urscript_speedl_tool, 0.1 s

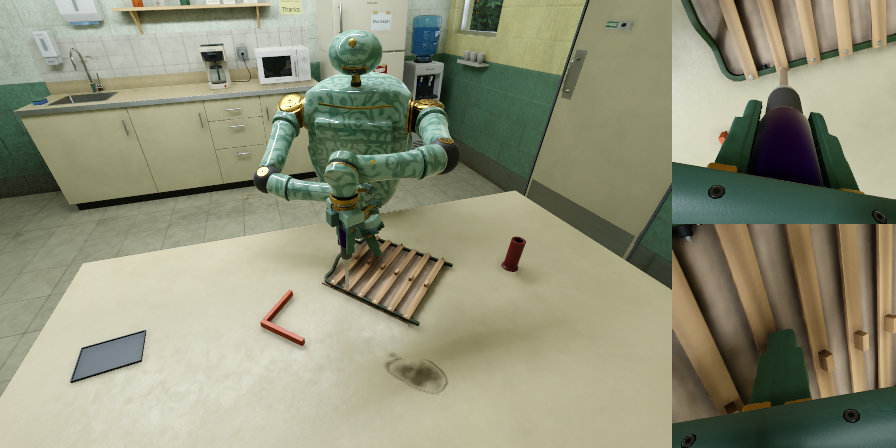R 111 655 814, 41 87 -28, 71 -50 -49, 0. L 9 512 671, 1 100 -1, 47 -1 -88, 36. Base. Camera 692, -2 55 83, 100 3 0

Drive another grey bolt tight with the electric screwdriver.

speedl(in_tool([0.000, 0.000, 0.000, 0.00, 0.00, 0.00]), a=5) # right
rq_move(255) # right
speedl(in_tool([0.001, -0.002, 0.003, 0.00, 0.00, 0.00]), a=5) # left
rq_move(195) # left
set_base([0.000, 0.000, 0.00])
